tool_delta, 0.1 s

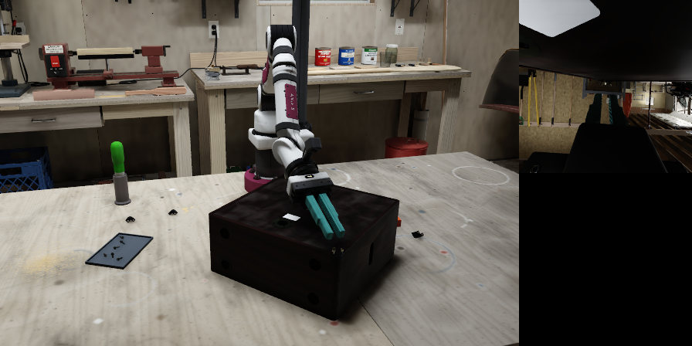R 132 382 748, 28 35 -89, 96 -2 29, 11. Camera 553, 0 34 94, 100 0 0

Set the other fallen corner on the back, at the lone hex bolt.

R486524498493499498505
